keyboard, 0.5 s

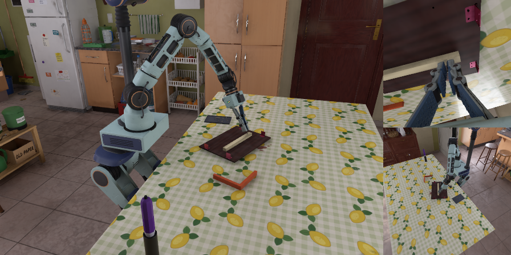R 254 665 1366, 34 88 -33, 69 1 72, 6. Base. Camera 726, -1 43 90, 100 3 0

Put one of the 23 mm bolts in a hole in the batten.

> f9 x6
